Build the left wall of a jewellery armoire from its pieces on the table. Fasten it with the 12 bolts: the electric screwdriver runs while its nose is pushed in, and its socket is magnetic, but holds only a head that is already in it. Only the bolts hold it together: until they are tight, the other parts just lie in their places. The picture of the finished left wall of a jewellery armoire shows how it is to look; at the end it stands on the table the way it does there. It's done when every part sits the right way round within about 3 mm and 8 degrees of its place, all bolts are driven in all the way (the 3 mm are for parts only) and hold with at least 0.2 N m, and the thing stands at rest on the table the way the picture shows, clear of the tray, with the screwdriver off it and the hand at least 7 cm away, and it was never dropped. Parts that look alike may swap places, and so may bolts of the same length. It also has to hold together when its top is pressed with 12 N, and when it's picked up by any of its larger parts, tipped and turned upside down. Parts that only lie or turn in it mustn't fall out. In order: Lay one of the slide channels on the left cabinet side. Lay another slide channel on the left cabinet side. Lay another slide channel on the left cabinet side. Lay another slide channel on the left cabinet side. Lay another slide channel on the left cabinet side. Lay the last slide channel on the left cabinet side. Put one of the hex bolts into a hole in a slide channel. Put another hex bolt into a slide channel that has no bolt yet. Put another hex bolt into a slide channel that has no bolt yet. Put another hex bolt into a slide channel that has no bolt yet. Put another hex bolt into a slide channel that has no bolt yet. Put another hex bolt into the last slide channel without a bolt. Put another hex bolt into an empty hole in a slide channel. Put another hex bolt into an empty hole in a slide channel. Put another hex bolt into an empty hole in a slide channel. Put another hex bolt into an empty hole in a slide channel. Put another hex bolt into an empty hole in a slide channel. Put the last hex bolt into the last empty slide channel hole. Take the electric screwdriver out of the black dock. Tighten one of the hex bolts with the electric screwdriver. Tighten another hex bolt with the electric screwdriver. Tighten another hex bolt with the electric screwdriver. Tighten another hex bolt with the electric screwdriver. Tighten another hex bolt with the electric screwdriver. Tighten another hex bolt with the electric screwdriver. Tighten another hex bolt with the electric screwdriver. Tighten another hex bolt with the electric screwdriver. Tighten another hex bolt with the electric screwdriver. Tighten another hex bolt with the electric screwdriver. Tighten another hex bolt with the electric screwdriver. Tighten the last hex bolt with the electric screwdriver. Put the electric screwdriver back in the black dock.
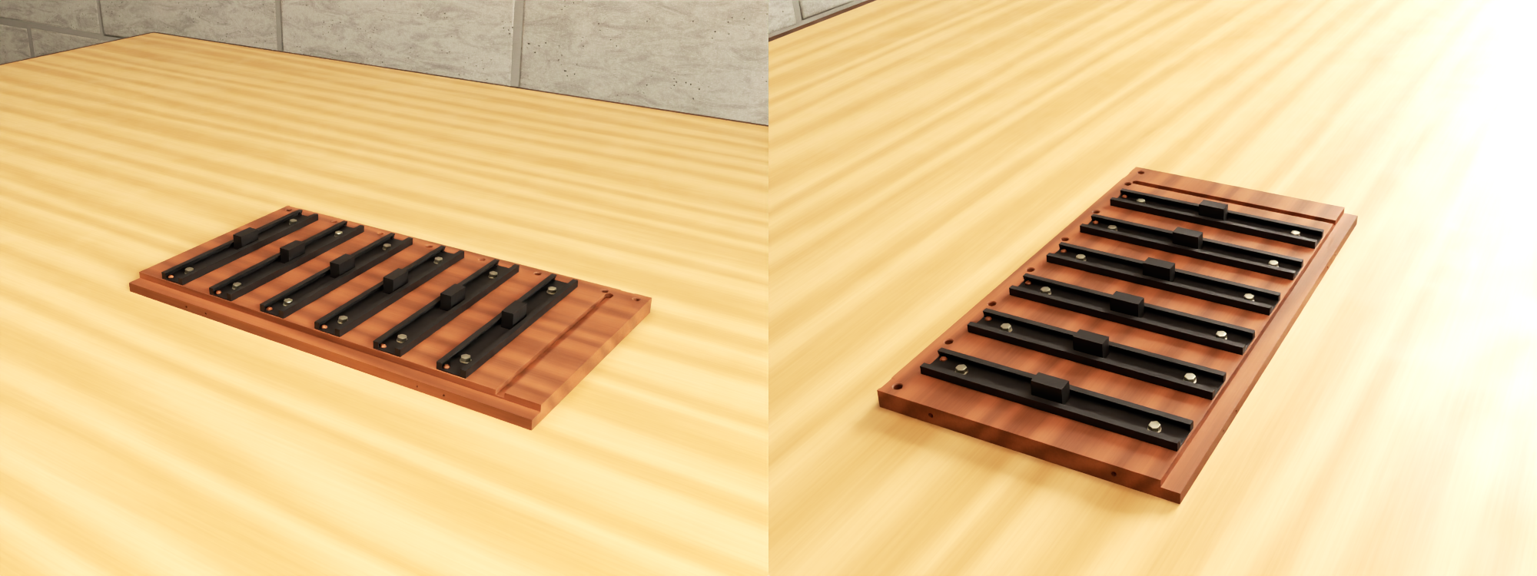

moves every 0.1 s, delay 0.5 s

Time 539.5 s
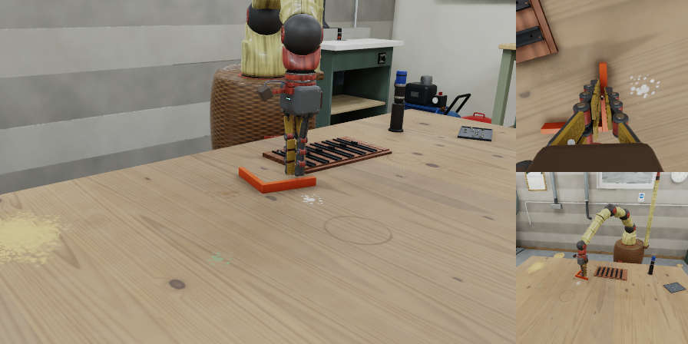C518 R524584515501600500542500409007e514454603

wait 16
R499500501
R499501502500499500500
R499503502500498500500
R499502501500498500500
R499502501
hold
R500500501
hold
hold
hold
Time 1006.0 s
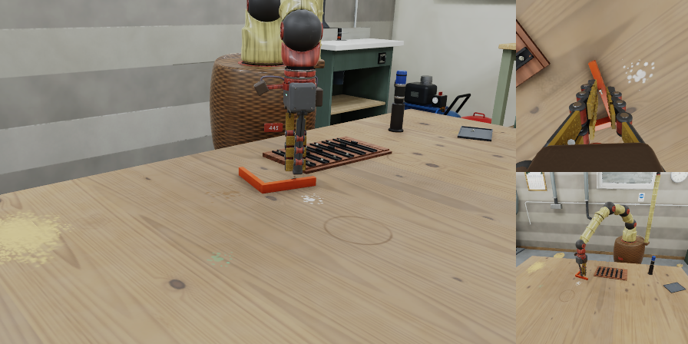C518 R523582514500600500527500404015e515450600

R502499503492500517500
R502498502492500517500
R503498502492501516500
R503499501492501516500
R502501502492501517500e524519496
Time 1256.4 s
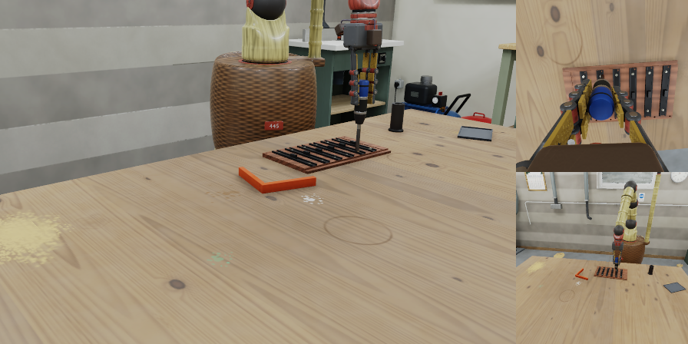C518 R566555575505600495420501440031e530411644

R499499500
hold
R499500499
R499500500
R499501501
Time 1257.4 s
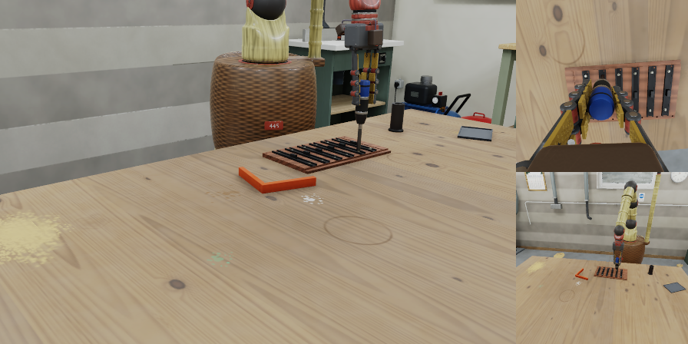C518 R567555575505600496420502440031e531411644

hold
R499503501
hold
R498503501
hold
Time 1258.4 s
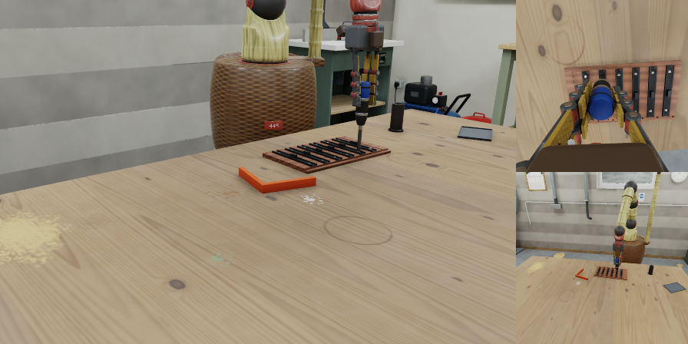C518 R567557576505600495420501440031e531412644

hold
hold
R499503502
hold
R499502501
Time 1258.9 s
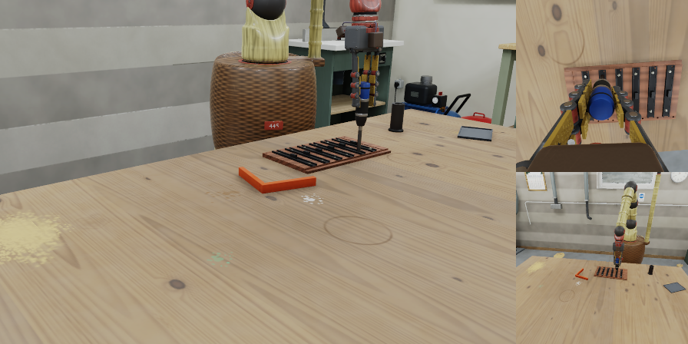C518 R567557576505600495420501440031e531412643

hold
hold
hold
R499502502
hold
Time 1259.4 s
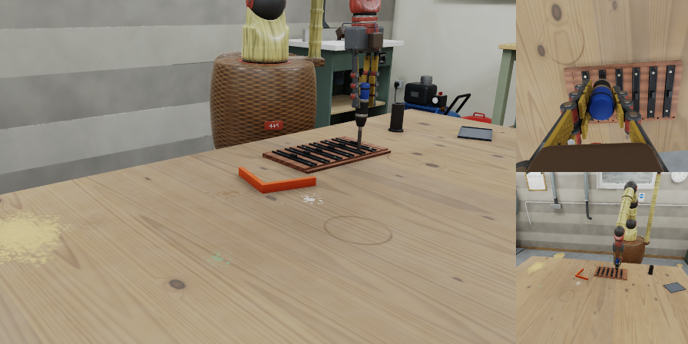C518 R567557576505600495420501440031e531412643

hold
R498502501
hold
hold
R499502501
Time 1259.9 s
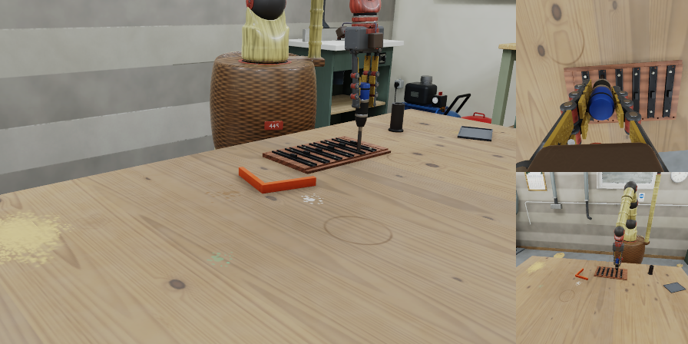C518 R567557575505600495420501440031e531412643

hold
hold
hold
hold
hold
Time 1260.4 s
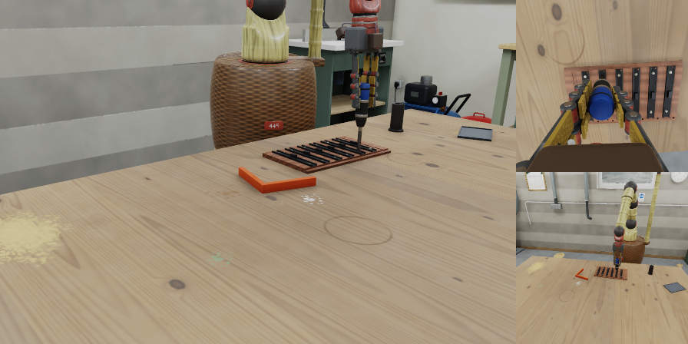C518 R567557575505600496420501440031e531412643

hold
hold
hold
hold
hold
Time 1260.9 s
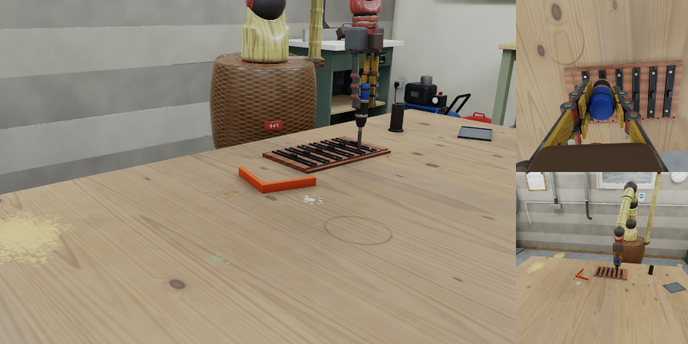C518 R567557575505600496420501440031e531412643

R499502502499500500500
R500501503498500501500
R503500505497500502500
R506499507496500504500
R509499509495500507500
R512500512494500508500
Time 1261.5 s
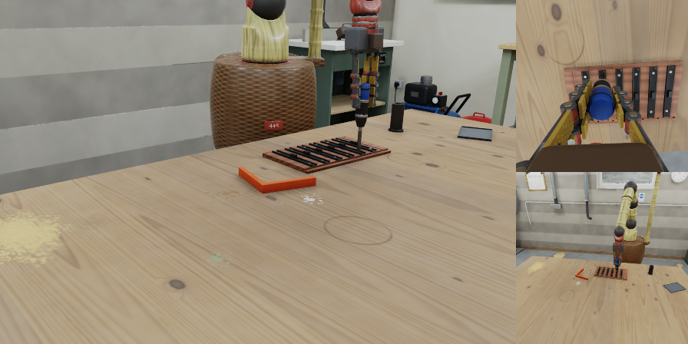C518 R567558575505600496420501440031e532412643

R513502514493500508500
R513502514493499509500
R513502513494499509500
R512502512495500509500
R508499510496500506500
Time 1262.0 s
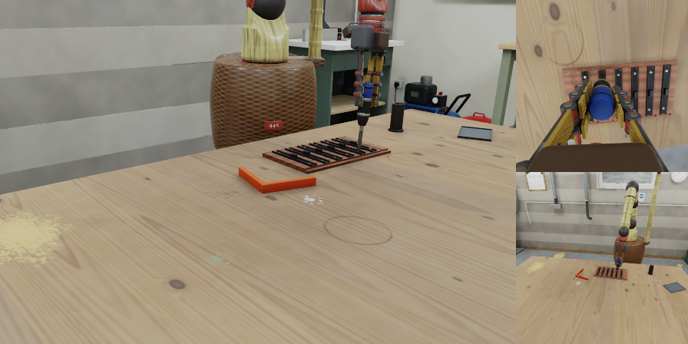C518 R570557578495599487420488441031e537412648

R502495506498500503500
R498490502502500498500
R496486497505501493500
R496486495507500490500
R497489496509500489500
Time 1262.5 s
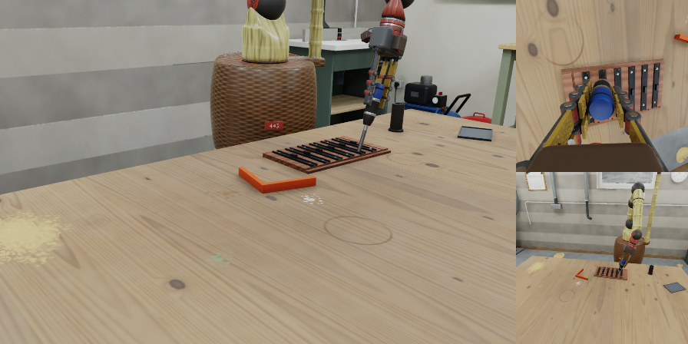C518 R577559584477594473425465443031e546415653

R500492496510500488500
R500496496510500487500
R499498496509500488500
R499498497506500491500
R499498499503500495500
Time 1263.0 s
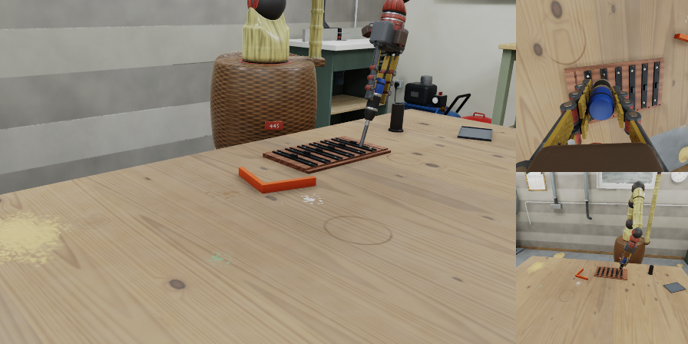C518 R577554583486597480423476441031e540411652

R499498500501500498500
hold
hold
hold
hold
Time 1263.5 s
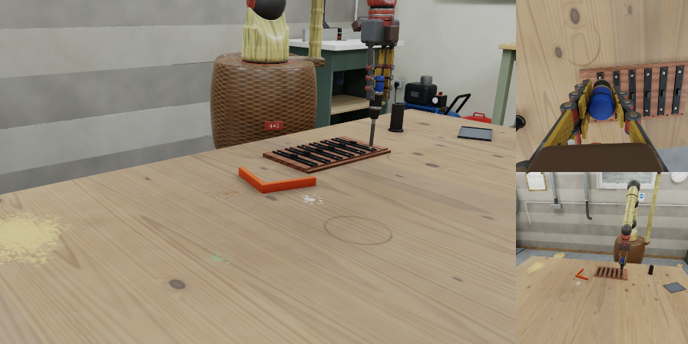C518 R577553581505600495420501440031e535410648

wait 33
R500499503
R501500504
R501502504
R500502502
R498502502
R497499502
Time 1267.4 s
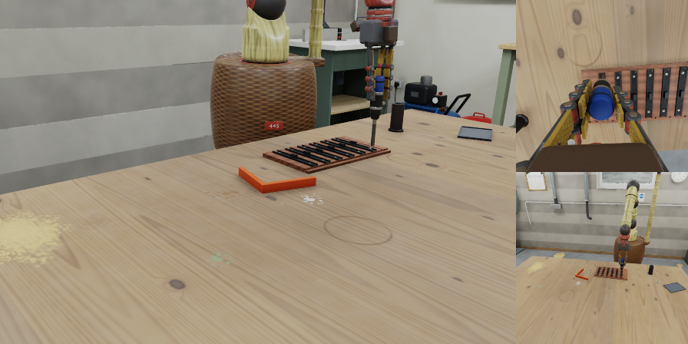C518 R577553581505600495420501440031e535410648

R496498502
R496498502
R496498502
R497498503
R497498503
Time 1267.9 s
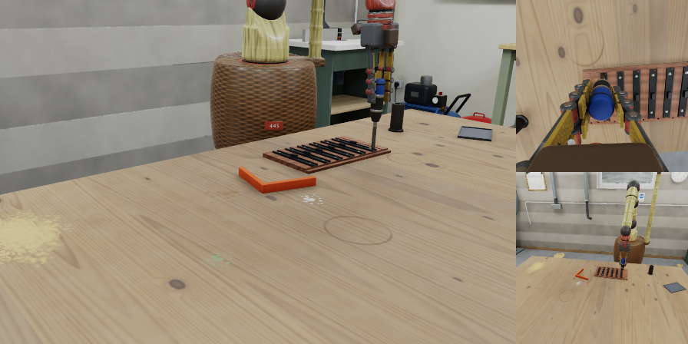C518 R577556582505600495420501440031e535411647

R497498503
R497498502
R497499502
hold
R499499500
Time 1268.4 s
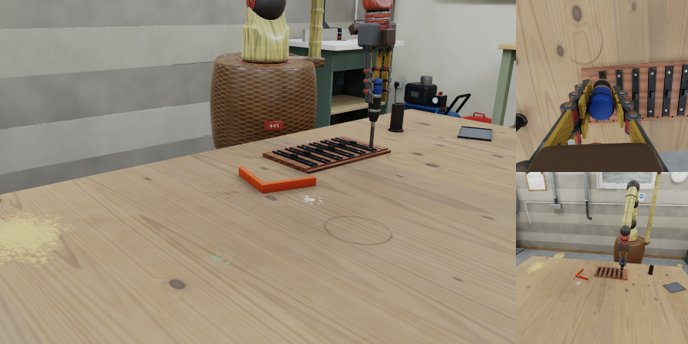C518 R576555582506600495420502440031e534410648

R500499500
R500500500
hold
R499500501
R499501502
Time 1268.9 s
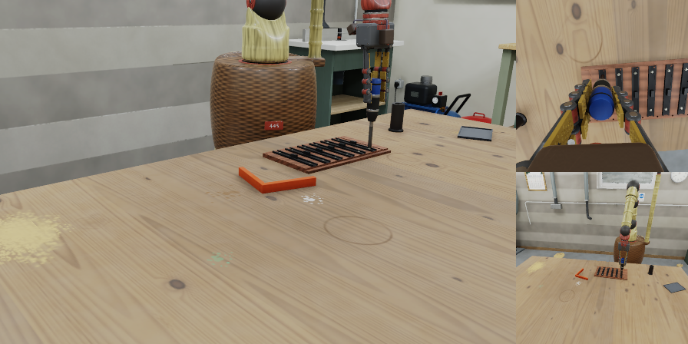C518 R575555583506600495420502440031e534410648

R499502502
R499502501
R499502501
R498502501
R498502501
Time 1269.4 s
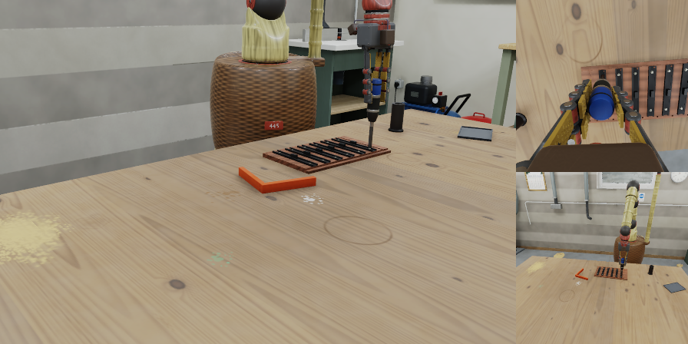C518 R576556583505600495420501440031e534410648

R498502501
hold
R499502501
R499502501
R499503501
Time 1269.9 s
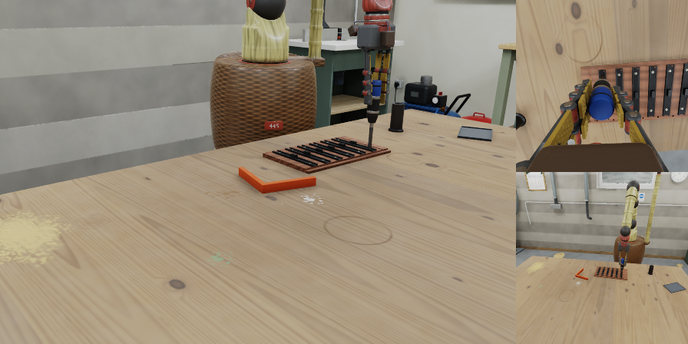C518 R576556583505600496420502440031e535411647

hold
hold
hold
hold
hold
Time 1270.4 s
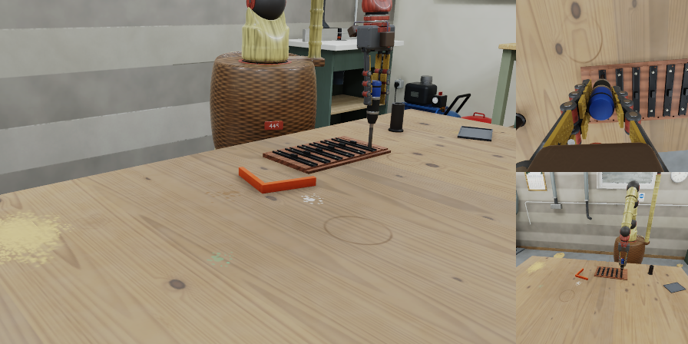C518 R576557583505600496420502440031e535411647

hold
hold
hold
hold
R499502501
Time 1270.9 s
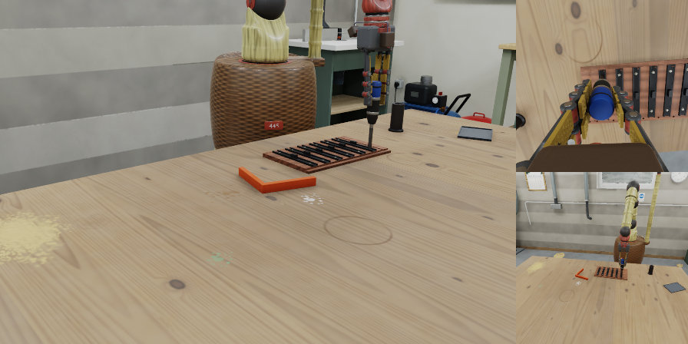C518 R576557583505600496420502440031e535411647

hold
hold
hold
R498502501
hold
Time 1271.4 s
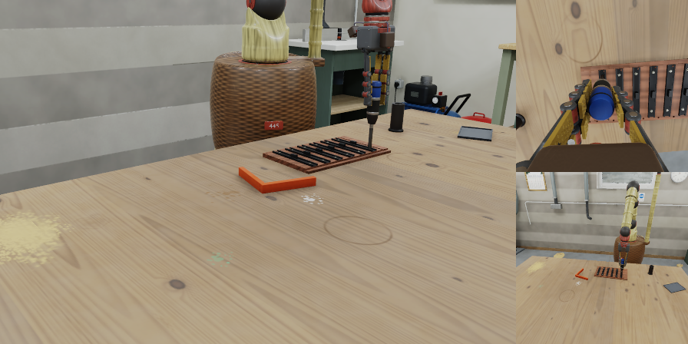C518 R576557583505600496420502440031e535411647

hold
R499502501
hold
R499503501
R499502501
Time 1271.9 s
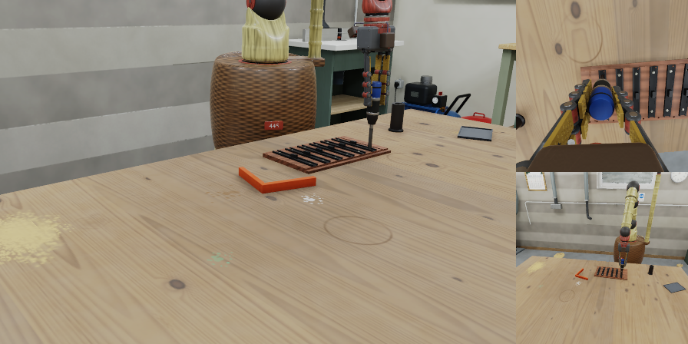C518 R576557583505600496420502440031e535411646

hold
hold
hold
hold
hold
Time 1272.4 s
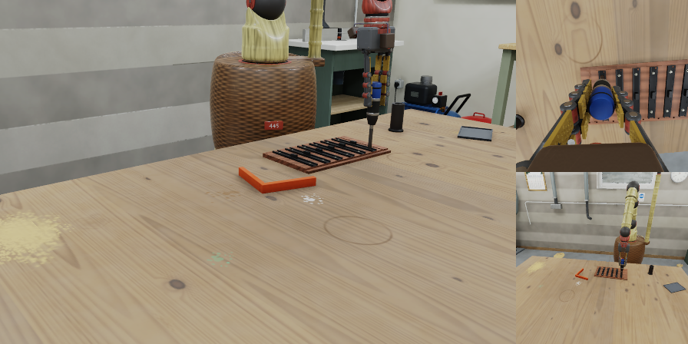C518 R576558583505600496420501440031e535412646

hold
hold
hold
hold
hold
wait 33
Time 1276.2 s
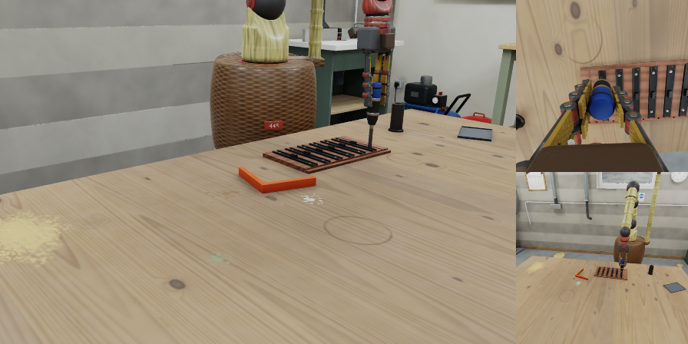C518 R576558583505600496420501440031e535412646

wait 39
R497501501500500498500
R495500499502500497500
R492499497504500495500
R490499495505500494500
R487500493506500492500
R485501492507500491500
R484501491507501491500
R484501491507501491500
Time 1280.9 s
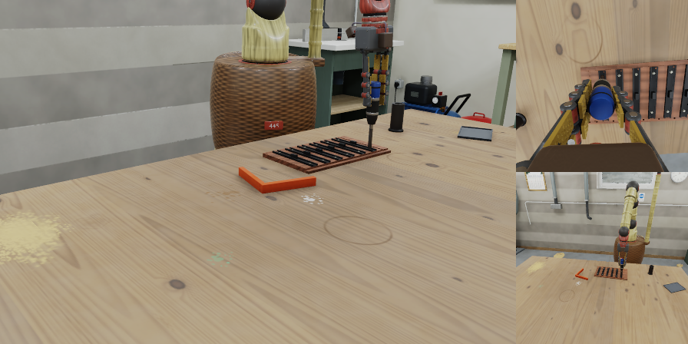C518 R574557581509600499420507440031e533412645

R485501491507500491500
R487499492506500493500
R493495496503500497500
R498491500
R504487506496500505500
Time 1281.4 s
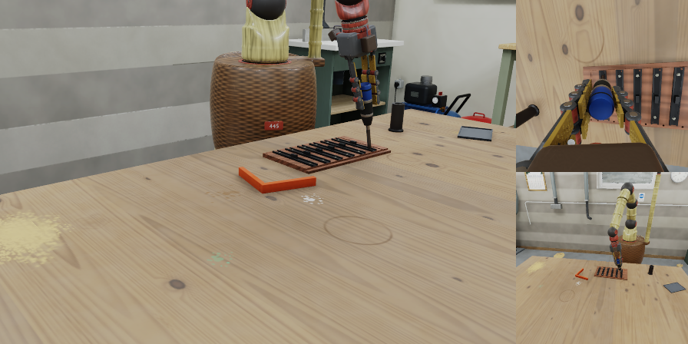C518 R568558577528595513424530443031e526415636

R508484510493500508500
R511484512491500511500
R512488514491500512500
R513491514491500513500
R512494513491500512500
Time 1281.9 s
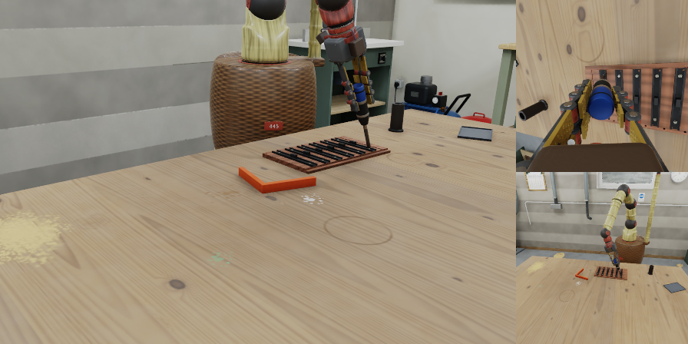C518 R566557575532593517425536444031e523416634

R510497511493500509500
R506499508495500506500
hold
R499498502
hold
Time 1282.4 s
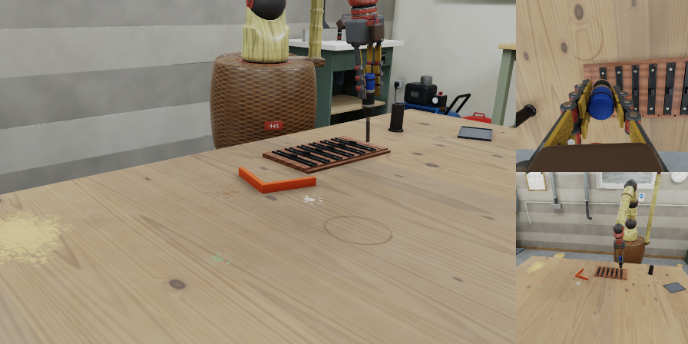C518 R573552582510599500420508440031e530409648

hold
hold
hold
hold
hold
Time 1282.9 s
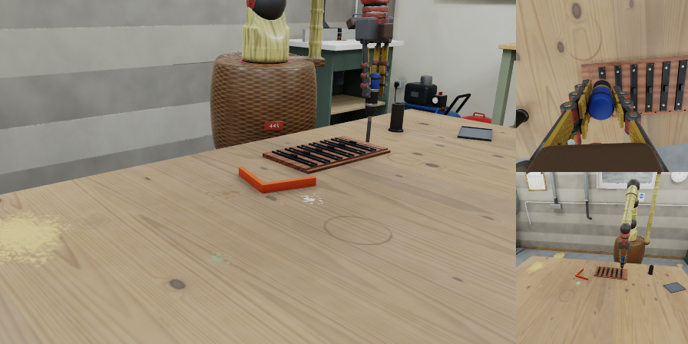C518 R574552584505600495420501440031e532408650

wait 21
R499496501
R500493501
R501489503500498500500
R503482508500495500500
R507477516500491499500
R513475525500486499500
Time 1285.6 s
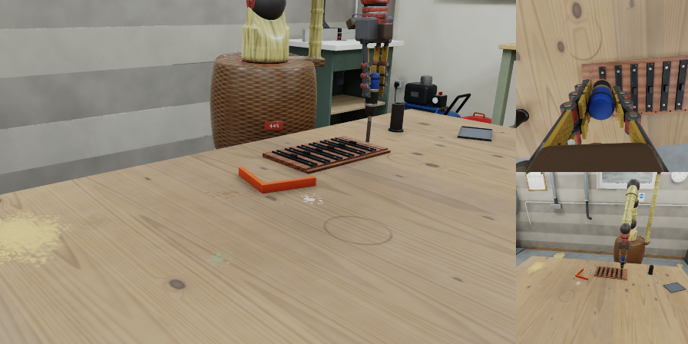C518 R575552584505600495420501440031e532408651

R517476531500481500500
R519477535500478500500
R520479538500476499500
R520481540501475499500
R520483541501475500500
